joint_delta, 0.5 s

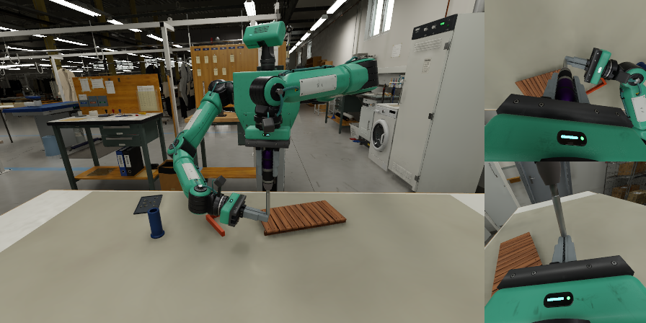R joints 53 17 -62 58 -44 50 -91, 717 52 127, 8 98 -16, 100 -8 1, 2. L joints 100 14 -101 65 102 -86 45, 719 62 273, 0 0 -100, -7 -100 0, 29. Torso joints 643. Base. Camera 1316 118 515, -92 -20 -33, -19 98 -4

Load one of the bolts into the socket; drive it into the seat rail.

R500500500500500500500508 L500499500499501498499471 B500500500
